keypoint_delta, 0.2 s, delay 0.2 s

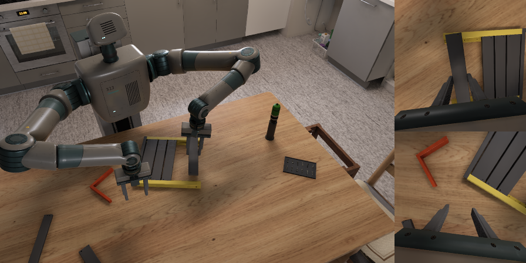R -269 1025 660, -8 100 0, 94 7 32, 69. L -35 1034 893, -11 99 -4, -99 -11 0, 43. Base. Camera 1114, -1 71 71, 100 2 0

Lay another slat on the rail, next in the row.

R442497400514503485503498511 L437523498503498502482499495 B500500500
